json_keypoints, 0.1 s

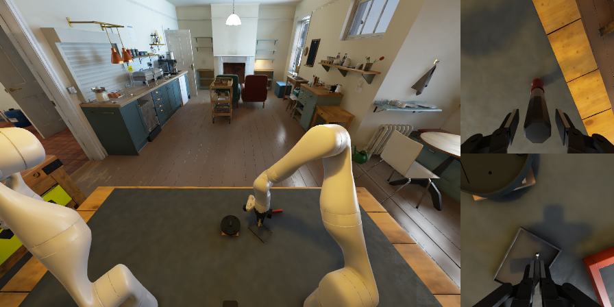R 404 -164 42, -2 -5 -100, 95 -32 0, 6. L 270 731 217, 0 0 -100, 42 91 0, 56. Camera -72 0 843, 82 0 -58, 0 -100 0
{"right": {"points": [405.8, -157.2, 161.5, 391.3, -159.4, 41.7, 415.7, -167.6, 41.7]}, "left": {"points": [269.9, 731.9, 337.3, 285.6, 765.8, 217.2, 253.6, 697.1, 217.5]}}

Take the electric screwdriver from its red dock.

{"right": {"points": [405.9, -157.2, 161.6, 390.3, -159.1, 41.8, 416.7, -167.9, 41.7]}, "left": {"points": [270.2, 731.6, 333.8, 286.1, 765.8, 213.7, 254.0, 697.1, 213.9]}}
